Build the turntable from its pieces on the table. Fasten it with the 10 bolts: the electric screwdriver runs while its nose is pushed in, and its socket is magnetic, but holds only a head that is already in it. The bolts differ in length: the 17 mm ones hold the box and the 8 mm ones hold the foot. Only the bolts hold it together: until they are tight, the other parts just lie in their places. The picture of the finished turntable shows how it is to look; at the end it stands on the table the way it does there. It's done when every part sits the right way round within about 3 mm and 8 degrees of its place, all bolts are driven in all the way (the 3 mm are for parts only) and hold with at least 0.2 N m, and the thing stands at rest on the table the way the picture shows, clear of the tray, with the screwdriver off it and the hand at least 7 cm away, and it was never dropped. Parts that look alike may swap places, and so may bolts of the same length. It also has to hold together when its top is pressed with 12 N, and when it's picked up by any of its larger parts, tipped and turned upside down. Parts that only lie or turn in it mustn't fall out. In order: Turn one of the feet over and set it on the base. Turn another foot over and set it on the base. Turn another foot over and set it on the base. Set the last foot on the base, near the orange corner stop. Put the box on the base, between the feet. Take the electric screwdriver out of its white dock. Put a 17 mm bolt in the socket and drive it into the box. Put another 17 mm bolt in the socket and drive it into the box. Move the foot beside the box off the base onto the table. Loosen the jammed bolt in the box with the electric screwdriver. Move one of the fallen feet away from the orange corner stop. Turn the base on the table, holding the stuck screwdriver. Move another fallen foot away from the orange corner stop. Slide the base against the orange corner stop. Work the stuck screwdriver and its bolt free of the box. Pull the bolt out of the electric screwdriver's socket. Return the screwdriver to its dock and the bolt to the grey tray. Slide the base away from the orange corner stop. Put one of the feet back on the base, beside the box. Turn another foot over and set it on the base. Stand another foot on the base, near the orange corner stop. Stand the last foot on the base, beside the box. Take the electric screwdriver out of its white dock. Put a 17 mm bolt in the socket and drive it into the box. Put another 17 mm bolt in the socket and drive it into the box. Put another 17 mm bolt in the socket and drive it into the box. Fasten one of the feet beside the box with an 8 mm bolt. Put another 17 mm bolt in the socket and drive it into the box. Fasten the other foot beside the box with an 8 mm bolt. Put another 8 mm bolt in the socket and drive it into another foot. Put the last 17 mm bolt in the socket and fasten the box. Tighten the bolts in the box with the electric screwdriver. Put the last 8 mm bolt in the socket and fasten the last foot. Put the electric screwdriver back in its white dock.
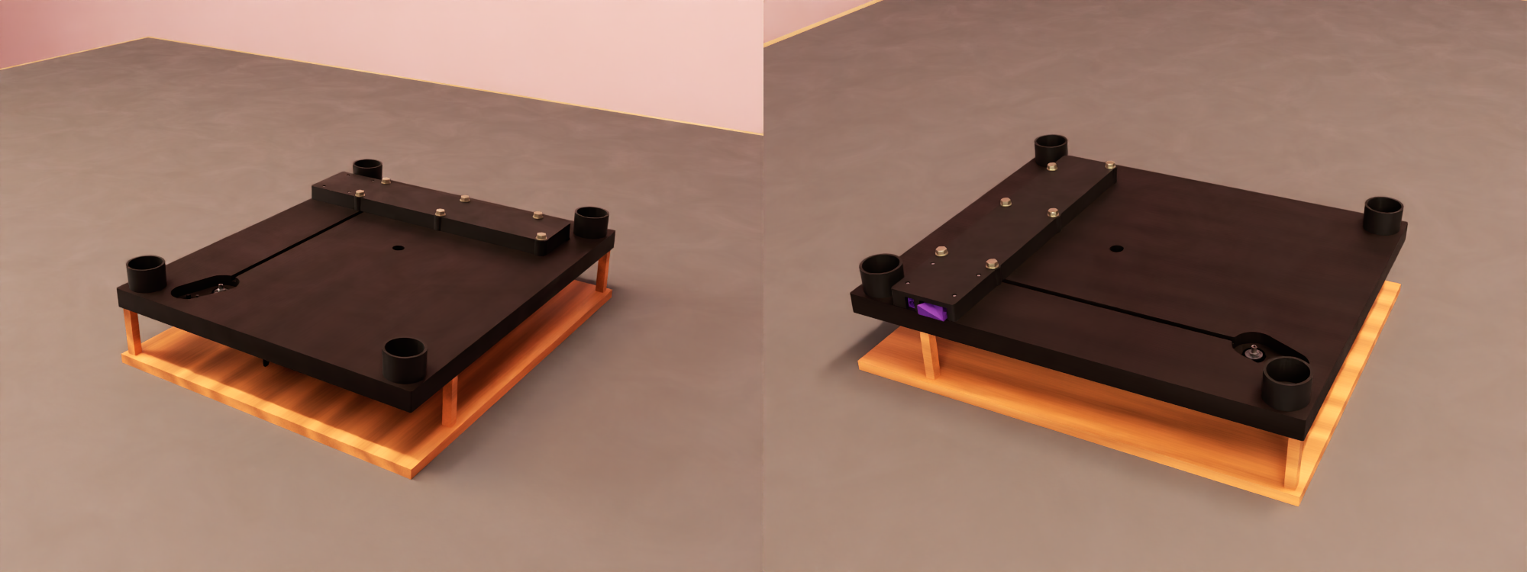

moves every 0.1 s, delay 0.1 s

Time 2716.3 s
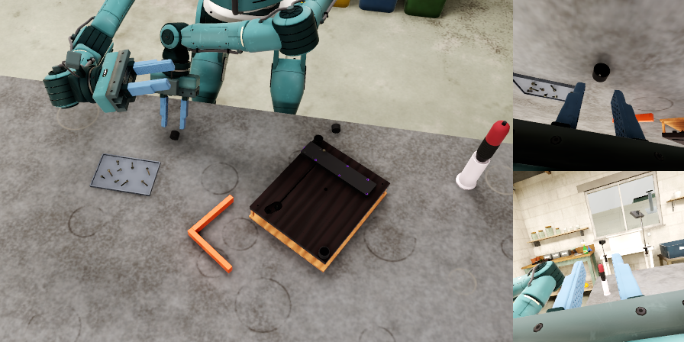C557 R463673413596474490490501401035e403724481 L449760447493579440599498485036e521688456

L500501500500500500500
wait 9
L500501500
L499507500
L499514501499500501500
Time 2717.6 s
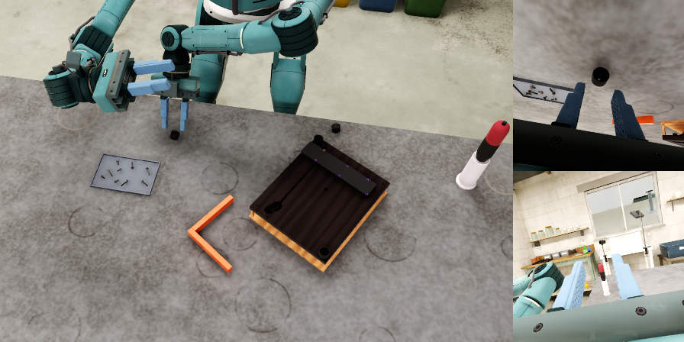C557 R462673413596474490490501401035e403724481 L449760447493579440599498485036e521689456

L499515501
L499511500
L500505500
hold
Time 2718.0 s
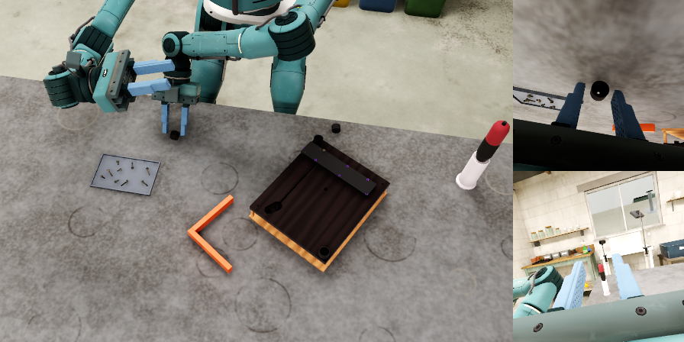C557 R462673413596474490490501401035e403724481 L449766447492579439599498485036e520691456

L500500500
L500500500500500500474
hold
hold
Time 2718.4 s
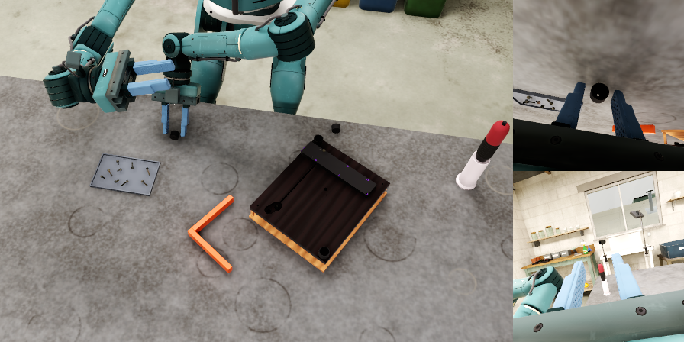C557 R462673413596474490490501401035e403724481 L449766447492579439599498485030e520691456

hold
hold
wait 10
L500499500
L500490500
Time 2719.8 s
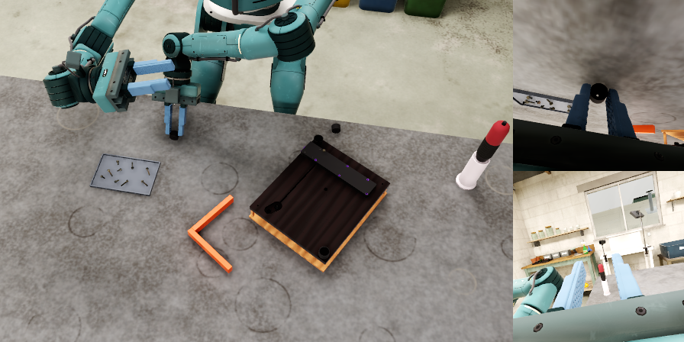C557 R462673413596474490490501401035e403724481 L449766447492579439599498485022e520691456

L501480499
L507476493505496504500
L514477485510491508500
L522485478516487511500
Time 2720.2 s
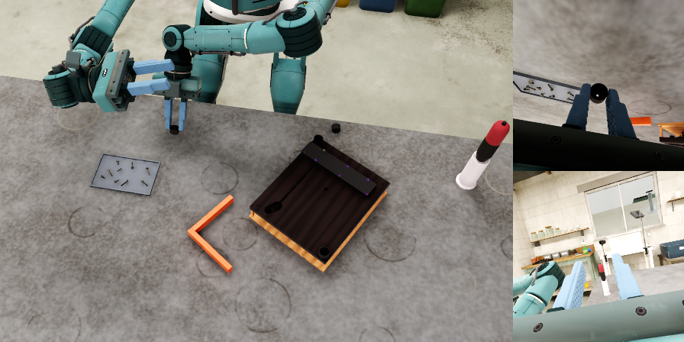C557 R462673413596474490490501401035e403724481 L452756444491583445600505492022e527687454

L527493474519484514500
L530496472520482515500
L529495472520482515500
L528495472521482515500
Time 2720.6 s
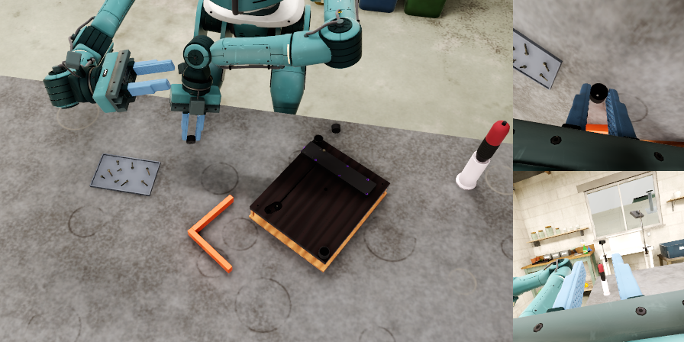C557 R462673413596474490490501401035e403724481 L464753433483593468594525522022e550691450

L527496472521482515500
L527495471520482515500
L526494471520483515500
L526494471520483515500
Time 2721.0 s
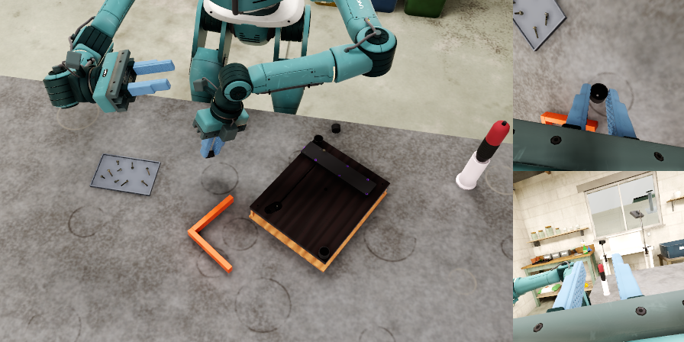C557 R462673413596474490490501401035e403724481 L475750420466594491577533555022e566699452

L527494472520482514500
L527493472521482515500
L526492472521482515500
L526493470520482515500
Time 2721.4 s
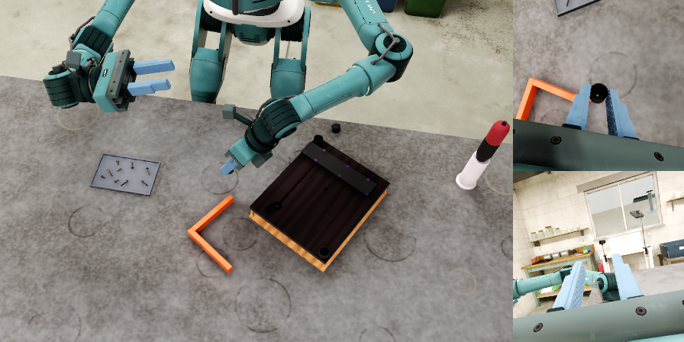C557 R462673413596474490490501401035e403724481 L485747409448585507554527580022e573704453

L526493470520483515500
L526494471519483514500
L524496474517484513500
L517504481513489509500
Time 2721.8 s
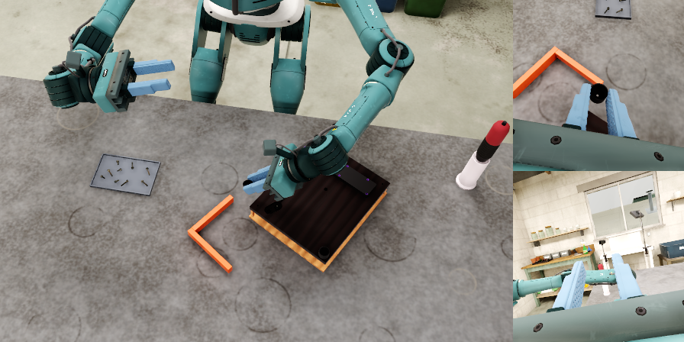C557 R462673413596474490490501401035e403724481 L498743394426566513524507597022e574710455

L510513488508493506500
L504518495
L501518499
L499511500
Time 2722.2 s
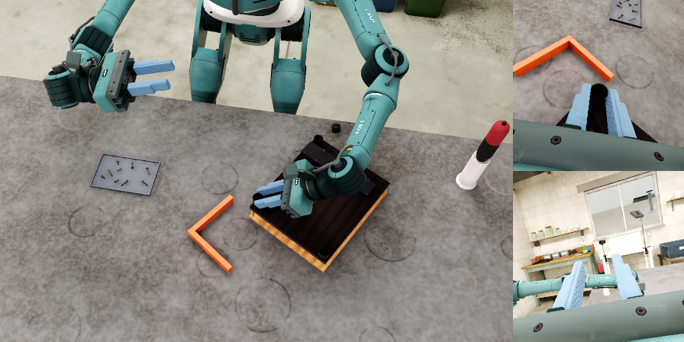C557 R463673413596474490490501401035e403724481 L501750390422561513517501598022e572714455

L500505500
hold
L500500500
hold
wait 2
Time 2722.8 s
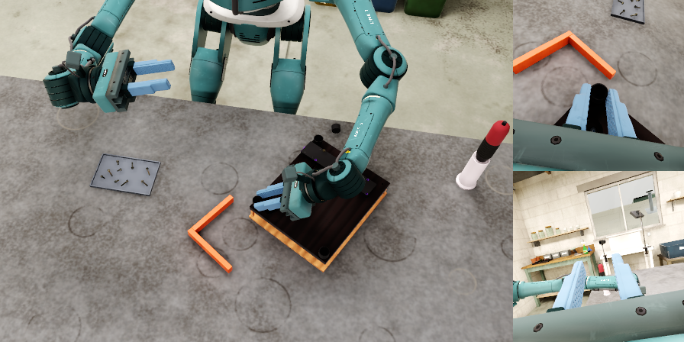C557 R462673413596474490490501401035e403724481 L501751390422562513517501598022e572715455

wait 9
L500502499
L500503498
L500504498
L500503498
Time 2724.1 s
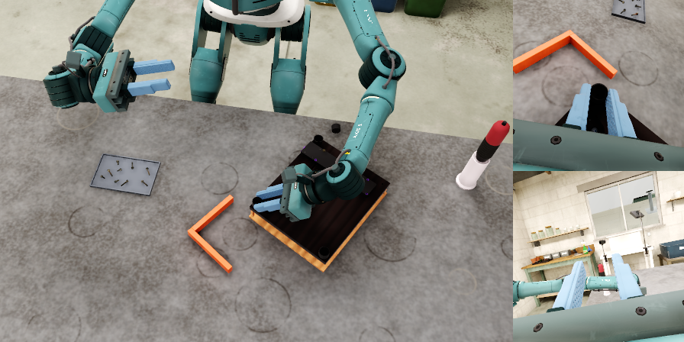C557 R462673413596474490490501401035e403724481 L501752390422562513517501598022e571715454

L500502499
hold
hold
hold
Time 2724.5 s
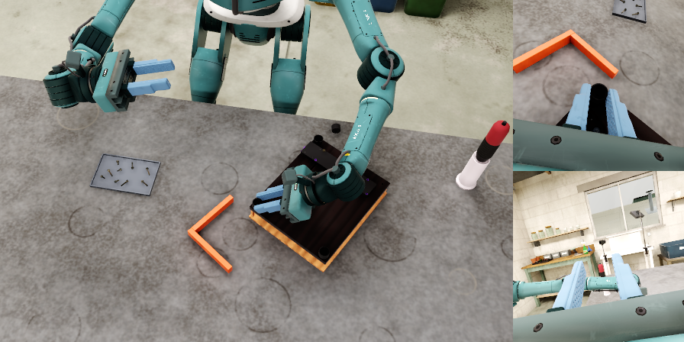C557 R462673413596474490490500401035e403724481 L501752390422561513518501598022e571715454

hold
hold
hold
hold
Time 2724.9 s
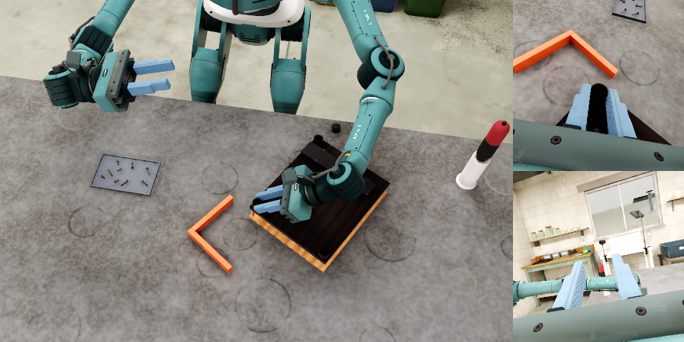C557 R462673413596474490490501401035e403724481 L501752390422561513518501598022e571715454

hold
L500502500501500500514
L500502500501500500508
hold
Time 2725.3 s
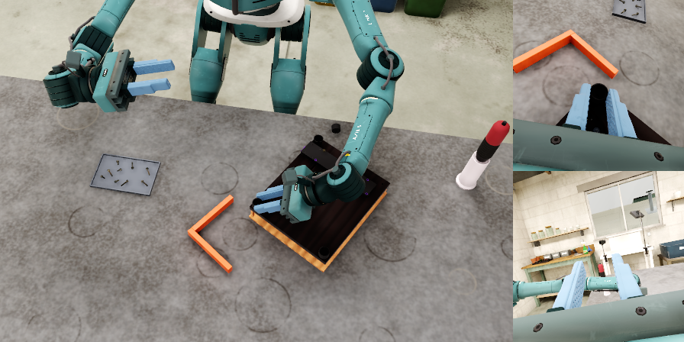C557 R462673413596474490490501401035e403724481 L501753390422561514518500598030e570715454

hold
hold
hold
hold
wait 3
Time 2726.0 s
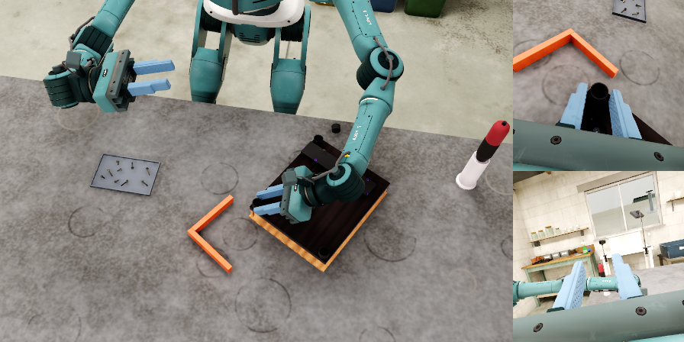C557 R462673413596474490490501401035e403724481 L501753390422561514518500598030e570715454

hold
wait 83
L500498500
L500490500
L500480501
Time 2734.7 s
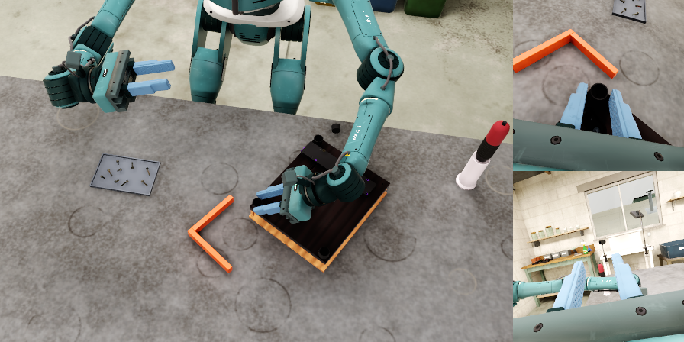C557 R462673413596474490490501401035e403724481 L501751390422561514518500598030e571714454

L499471500
L499464500
L500458500
L501453501
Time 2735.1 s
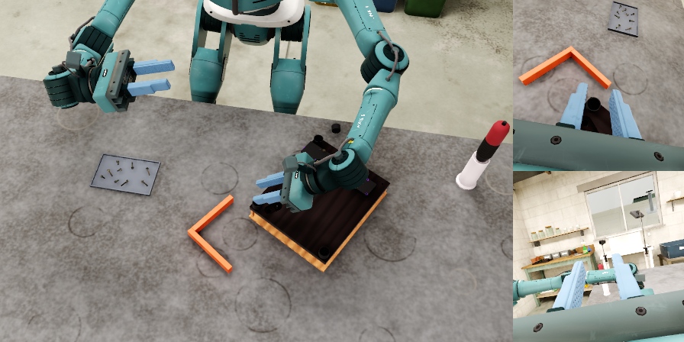C557 R462673413596474490490501401035e403724481 L500736390422561514518500598030e572708454

L500452501
L500454501
L500454500500500500500
L499453499
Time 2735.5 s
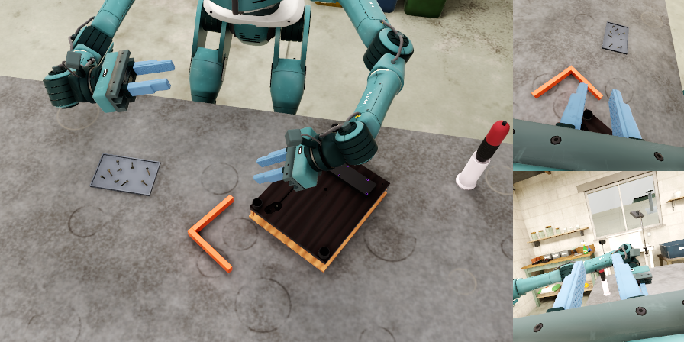C557 R462673413596474490490501401035e403724481 L501717390422561514518500598030e572700453

L499454499
L499458500
L500469501
L500479500
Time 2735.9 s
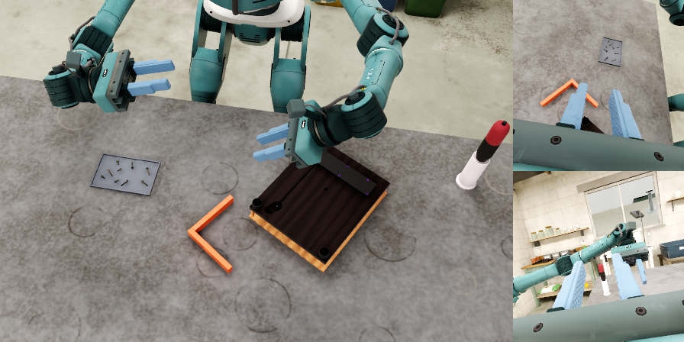C557 R462673413596473490490501401035e403724481 L501697390422561514518500598030e565688452

L499490499
L499496500
L500500500
hold
hold
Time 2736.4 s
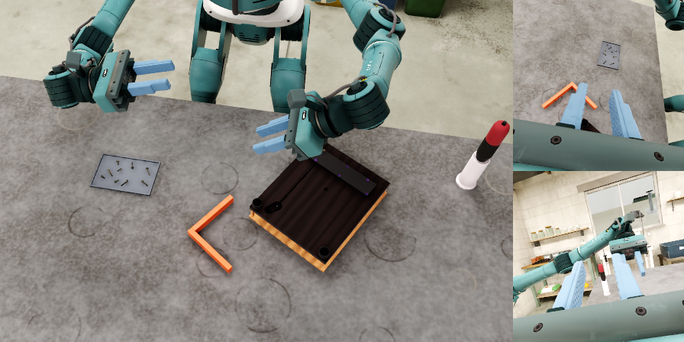C557 R462673413596474490490501401035e403724481 L500694390422561514518500598030e564686452

hold
hold
B500503509
B501508525
B501514543
